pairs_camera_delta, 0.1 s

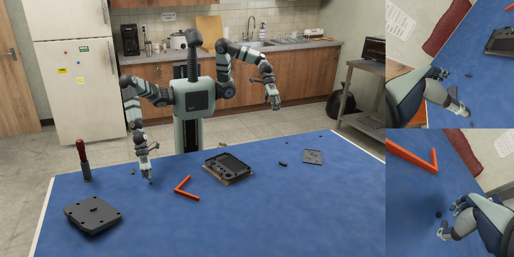R -215 245 1385, 4 92 40, 27 37 -89, 18, tips 14 18 91, 14 60 92, 5 37 62, -8 34 55. L 418 -124 1529, 3 89 45, -27 -42 87, 81, tips 13 10 103, 18 -89 104, 3 -89 105, -11 -90 102. Base. Camera 1615, -3 -90 -44

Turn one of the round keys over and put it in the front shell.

R: position x=-1 y=+0 z=-1 rotation rx=+0.5 ry=+0.6 rz=-1.3 grip=-1 thumb thumb_x=+0 thumb_y=+0 thumb_z=+0 index index_x=+0 index_y=+1 index_z=+0 middle middle_x=+0 middle_y=+0 middle_z=+0 ring ring_x=+0 ring_y=+0 ring_z=+0 | L: position x=+0 y=+0 z=+0
